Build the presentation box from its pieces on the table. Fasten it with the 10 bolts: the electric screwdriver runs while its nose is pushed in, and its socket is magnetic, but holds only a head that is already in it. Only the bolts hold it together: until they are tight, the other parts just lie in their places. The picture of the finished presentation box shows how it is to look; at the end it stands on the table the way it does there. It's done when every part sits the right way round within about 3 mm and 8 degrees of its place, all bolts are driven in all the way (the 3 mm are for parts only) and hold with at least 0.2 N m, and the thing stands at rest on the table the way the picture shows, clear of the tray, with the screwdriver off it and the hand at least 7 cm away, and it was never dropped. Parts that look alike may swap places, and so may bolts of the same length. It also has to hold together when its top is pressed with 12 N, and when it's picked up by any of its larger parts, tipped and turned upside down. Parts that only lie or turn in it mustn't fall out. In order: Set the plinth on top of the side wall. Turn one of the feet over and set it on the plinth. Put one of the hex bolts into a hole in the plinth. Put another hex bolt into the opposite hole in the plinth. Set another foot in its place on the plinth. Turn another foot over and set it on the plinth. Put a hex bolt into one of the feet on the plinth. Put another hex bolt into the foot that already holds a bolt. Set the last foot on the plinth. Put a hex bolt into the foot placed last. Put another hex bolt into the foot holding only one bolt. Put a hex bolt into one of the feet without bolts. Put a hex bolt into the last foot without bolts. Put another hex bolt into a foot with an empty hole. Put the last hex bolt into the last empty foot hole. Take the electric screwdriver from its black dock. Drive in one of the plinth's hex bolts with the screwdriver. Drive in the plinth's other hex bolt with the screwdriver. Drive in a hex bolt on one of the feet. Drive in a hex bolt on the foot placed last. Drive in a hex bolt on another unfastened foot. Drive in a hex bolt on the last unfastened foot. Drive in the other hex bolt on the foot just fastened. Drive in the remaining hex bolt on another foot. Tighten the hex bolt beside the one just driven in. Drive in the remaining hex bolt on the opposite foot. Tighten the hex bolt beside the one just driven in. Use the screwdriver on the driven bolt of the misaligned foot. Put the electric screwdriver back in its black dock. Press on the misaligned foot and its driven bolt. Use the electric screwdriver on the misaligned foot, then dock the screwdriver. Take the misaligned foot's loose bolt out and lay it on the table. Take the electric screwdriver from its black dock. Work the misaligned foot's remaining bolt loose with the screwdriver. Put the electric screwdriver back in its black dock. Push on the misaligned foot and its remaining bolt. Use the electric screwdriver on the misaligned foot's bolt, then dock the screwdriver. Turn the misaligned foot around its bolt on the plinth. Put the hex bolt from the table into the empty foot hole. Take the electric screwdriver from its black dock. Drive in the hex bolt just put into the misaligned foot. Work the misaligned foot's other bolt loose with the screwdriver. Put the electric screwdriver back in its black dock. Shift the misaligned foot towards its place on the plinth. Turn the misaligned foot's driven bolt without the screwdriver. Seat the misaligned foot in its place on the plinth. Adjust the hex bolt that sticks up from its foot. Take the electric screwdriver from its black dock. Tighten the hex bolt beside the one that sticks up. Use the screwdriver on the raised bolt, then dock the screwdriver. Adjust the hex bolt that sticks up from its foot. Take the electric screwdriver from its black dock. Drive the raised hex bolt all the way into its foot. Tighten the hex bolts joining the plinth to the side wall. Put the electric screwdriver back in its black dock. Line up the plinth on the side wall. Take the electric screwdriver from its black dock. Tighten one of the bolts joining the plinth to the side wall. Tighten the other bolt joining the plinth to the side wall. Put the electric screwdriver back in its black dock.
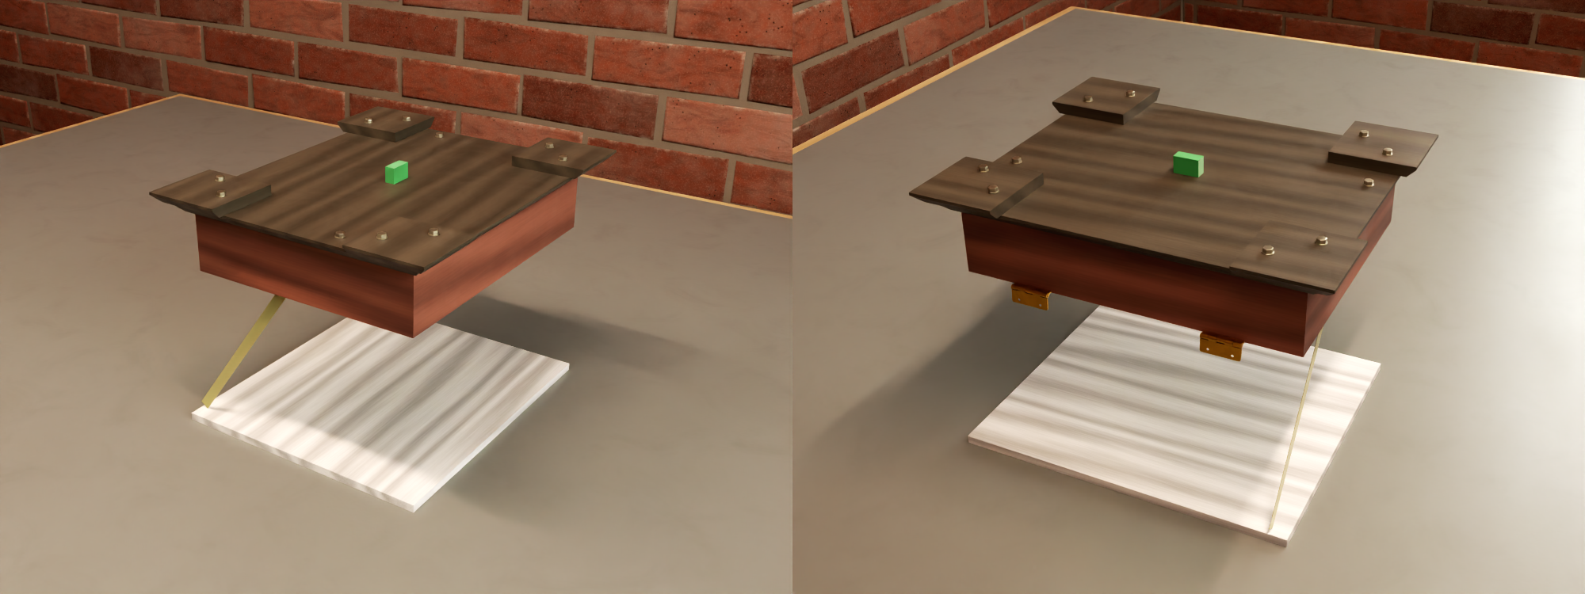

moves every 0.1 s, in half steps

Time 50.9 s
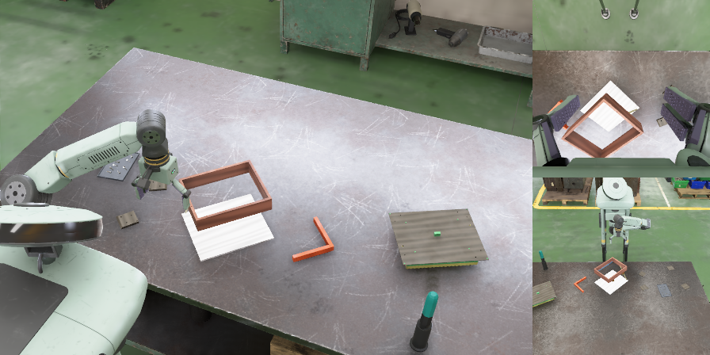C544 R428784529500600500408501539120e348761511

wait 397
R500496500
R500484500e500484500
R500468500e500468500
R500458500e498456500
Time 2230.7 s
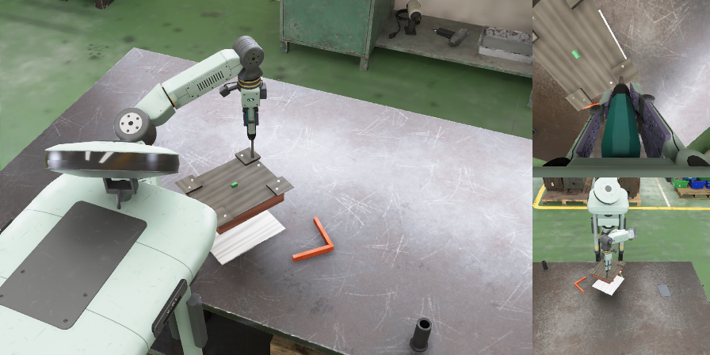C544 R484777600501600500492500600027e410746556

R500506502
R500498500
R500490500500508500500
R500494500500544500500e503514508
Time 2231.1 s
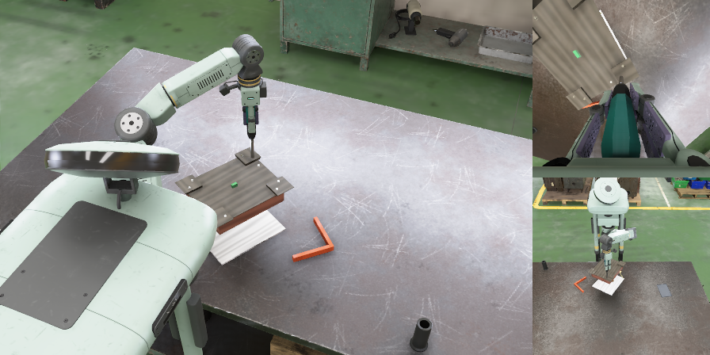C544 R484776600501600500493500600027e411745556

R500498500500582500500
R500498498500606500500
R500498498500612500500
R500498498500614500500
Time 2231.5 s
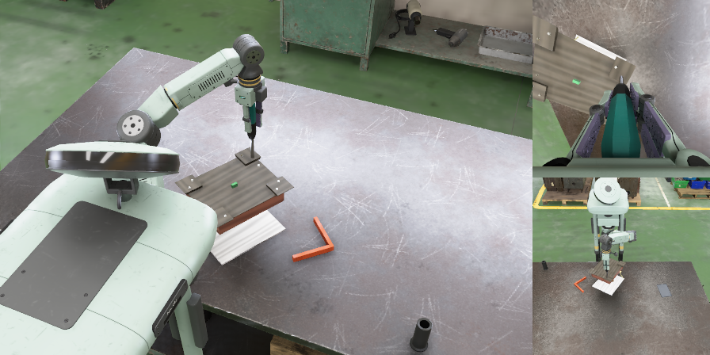C544 R484776600500600500557500582027e412750558

R500498498498610500500
R500498498498612500500e501504504
R500498498498614500500
R498498498498612498500
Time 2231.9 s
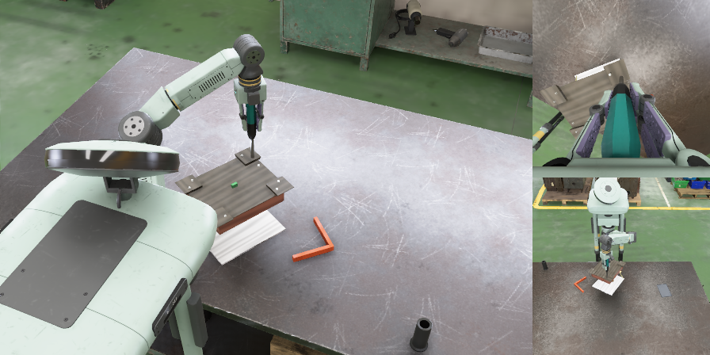C544 R484776600500600500598500518027e412752560

R498498500498614500500e502498498
R500498500498614500500
R500498498500612500500e501494496
R500498498500614500500e499494496
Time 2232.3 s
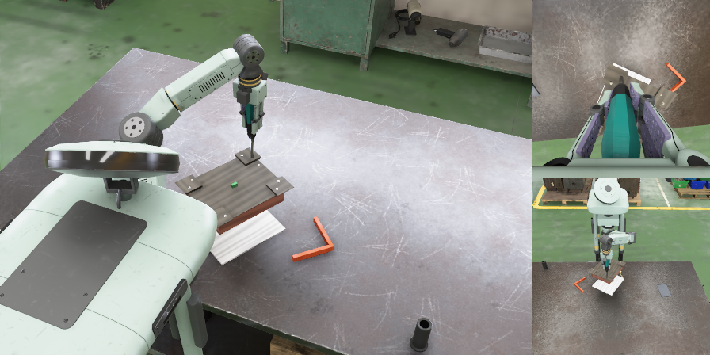C544 R484776600500600500581500441027e412752560

R498498500498612500500
R500498500498614500500e502502502
R500498500498614500500e502496498
R500498500500614500500
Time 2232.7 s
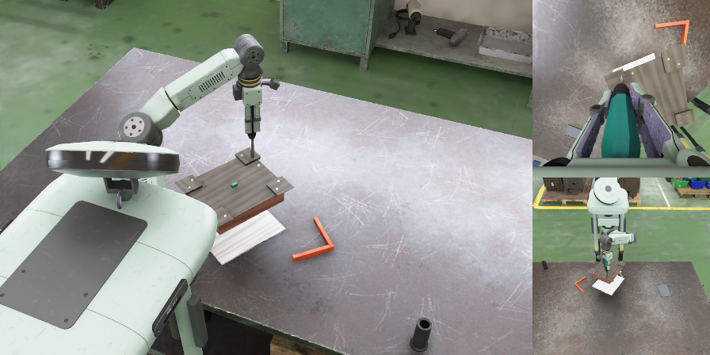C544 R484776600500600500524500403027e412752559

R500498500500614500500e500502502
R500498500500614500500e500496500
R500498500500614500500
R500498500500614500500e502502500
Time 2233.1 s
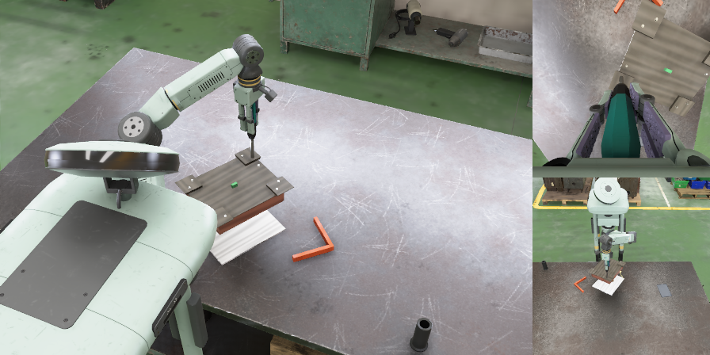C544 R484776600500600500439500421027e412753560

R500498500500614500500e502496498
R500498500500612500500
R502498500500612500500e500502502
R502498500500614500500e500496498
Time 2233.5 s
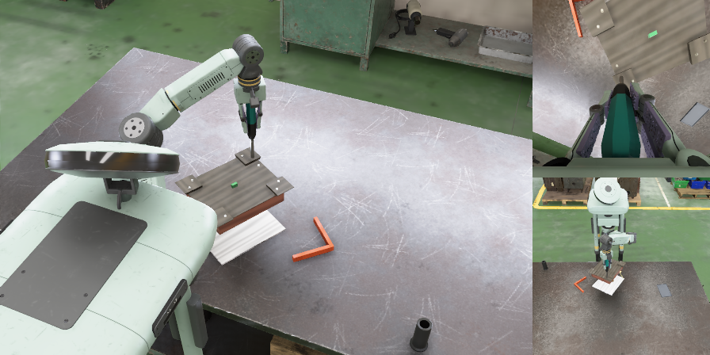C544 R484776600500600500401500490027e412753560

R500498500500612500500
R500498498502614500500
R500498500500608500500
R500498500500574500500
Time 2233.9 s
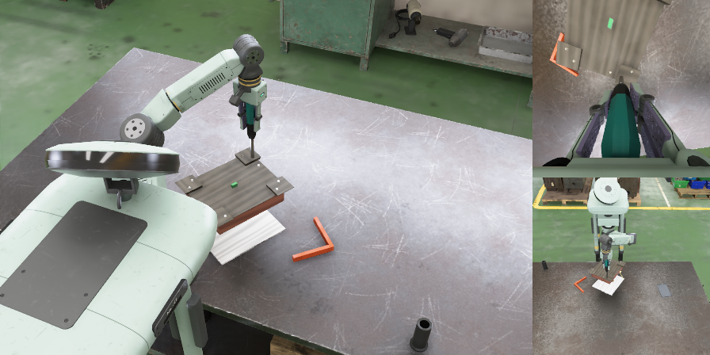C544 R484776600500600500423500564027e413755561

hold
R500498498500506500500
hold
hold
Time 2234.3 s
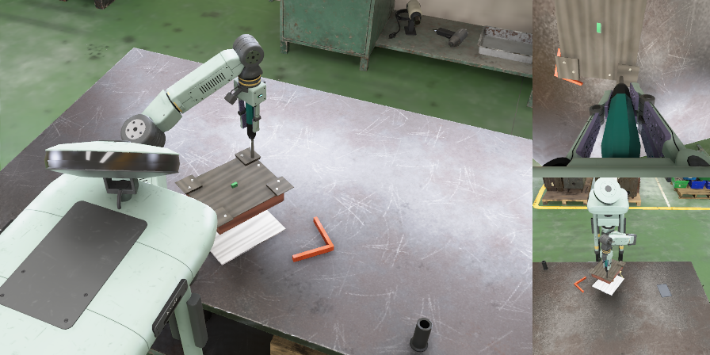C544 R484776600500600500432500573027e413756561

R500498500
R500500500
R500508500e493496497
R500516500e489492494
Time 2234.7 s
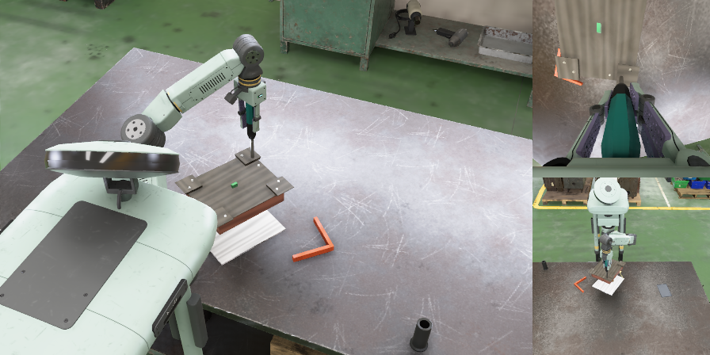C544 R484776600500600500432500573027e413755561

R500506500e492482489
R500492500
R500492500
R500498500
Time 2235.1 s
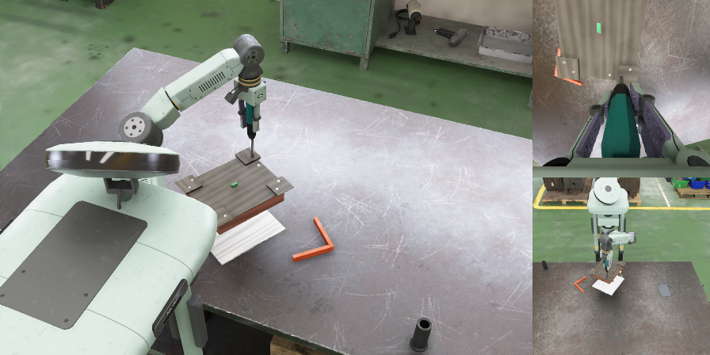C544 R484776600500600499432501573027e412753560

hold
R500500500
R500510500
R500516500
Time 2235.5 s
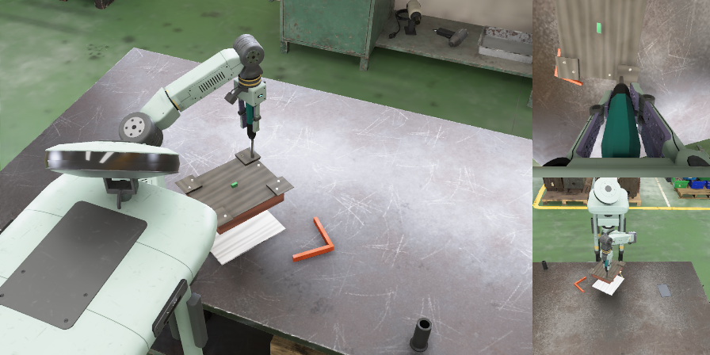C544 R484776600500600500432500573027e412753560

R500506500
R500490500
hold
R500498500
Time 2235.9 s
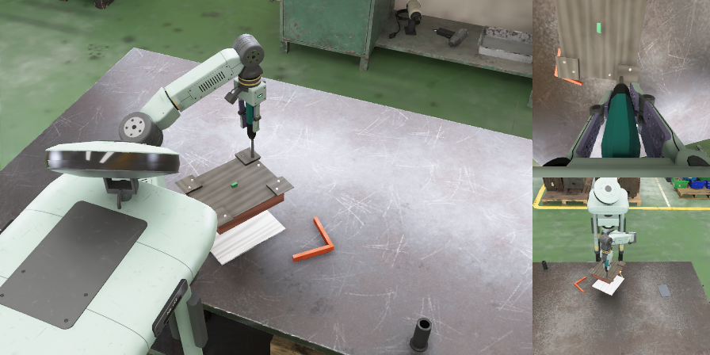C544 R484776600500600499432501573027e412753560

hold
R500500500
R500510500
R500518500
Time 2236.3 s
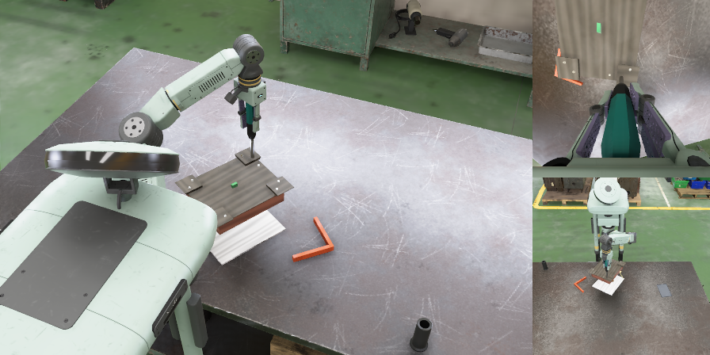C544 R484776600500600500432501573027e412753560

R500506500
R500490502
R500492500
R500498500
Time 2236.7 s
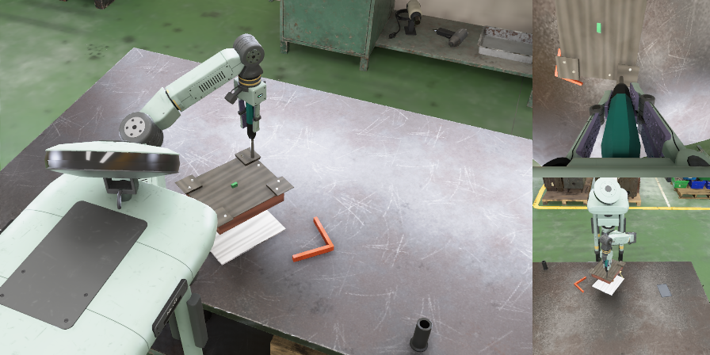C544 R484776600500600499432501573027e413753560

hold
R500500500
R500510500
R500520500
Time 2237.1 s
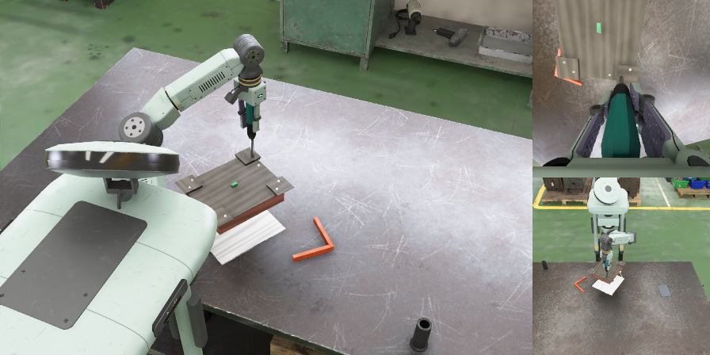C544 R484776600500600500432501573027e412753560

R500508500
R500490502
hold
hold
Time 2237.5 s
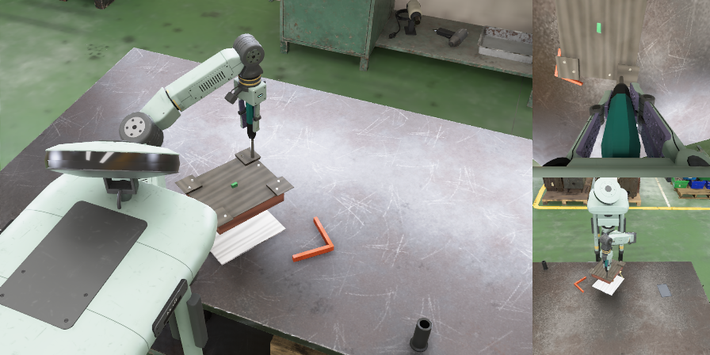C544 R484776600500600499432501573027e413753560

hold
hold
hold
hold
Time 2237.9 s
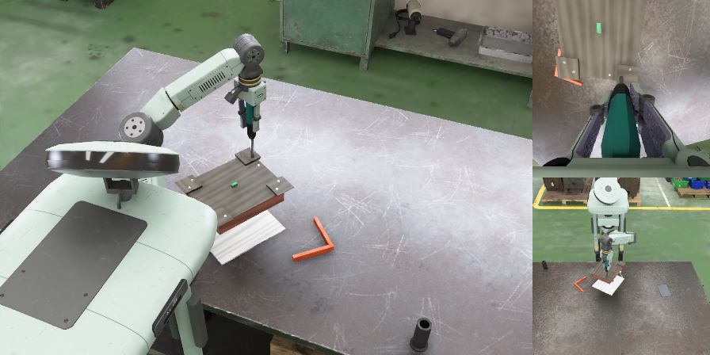C544 R484776600500600499432501573027e412753560

hold
R500502500
R500512500
R500520500
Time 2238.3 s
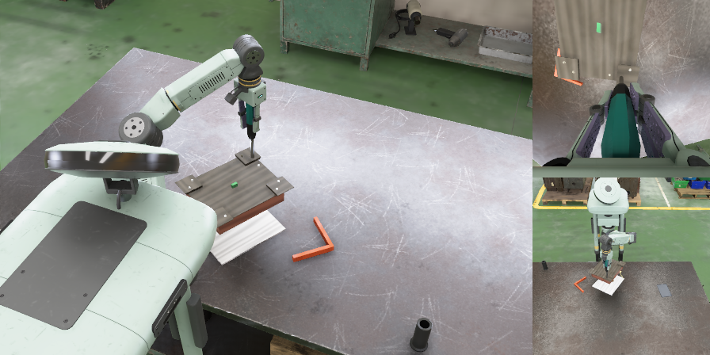C544 R484777600500600500432500573027e412753560

R500506500
R500490502
R500492500
R500498500
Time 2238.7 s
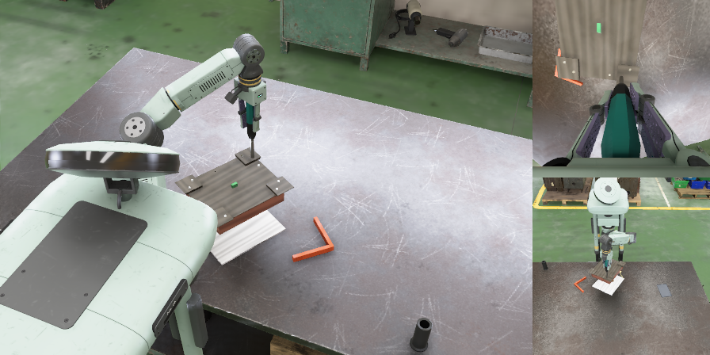C544 R484776600500600499432501573027e413753560

hold
R500502500
R500512500
R500520500
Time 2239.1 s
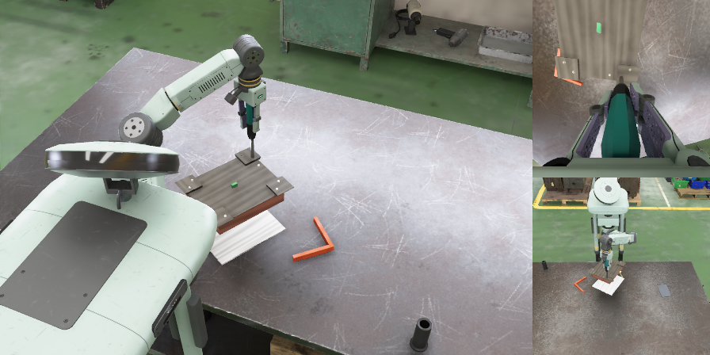C544 R484777600500600500432500573027e412753560

R500506500
R500490500
R500492500
R500498500
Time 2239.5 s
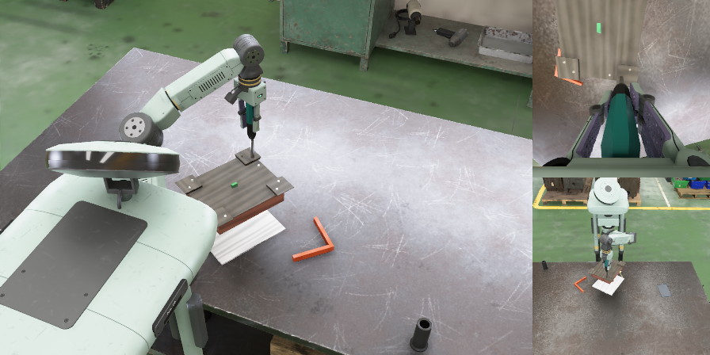C544 R484776600500600499432501573027e412753560

hold
hold
hold
hold
hold
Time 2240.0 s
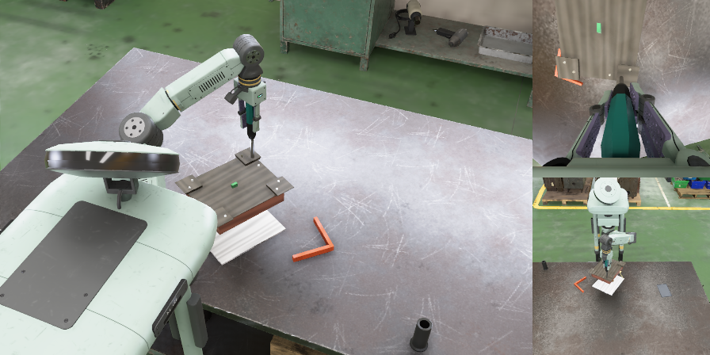C544 R484776600500600499432501573027e412753560

hold
R500496500
R500494500
R500492500
R500490498
R500488498
